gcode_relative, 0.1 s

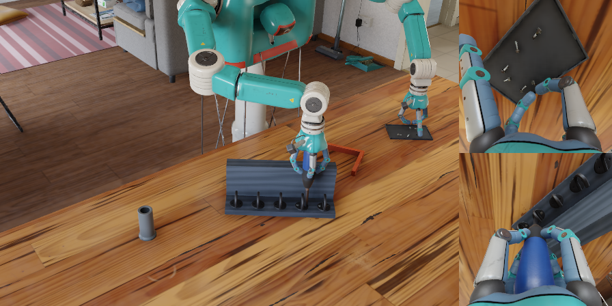R 540 -322 906, 0 0 -100, -75 66 0, 28, tips 0 -20 123, 20 0 122, 0 21 123, -22 0 122. L 492 325 779, 0 0 -100, -67 -74 0, 5, tips 0 9 111, 97 0 108, 0 -9 111, -96 0 109. Base. Camera 1241 -1269 1702, -62 57 -54, 68 73 0

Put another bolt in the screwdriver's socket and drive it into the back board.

T1 G91 G1 X0.0 Y0.0 Z0.0 A0.0 B0.0 C0.0 S13.2
T2 G91 G1 X-0.7 Y0.4 Z-2.9 A-0.1 B-0.1 C-0.5 S4.6
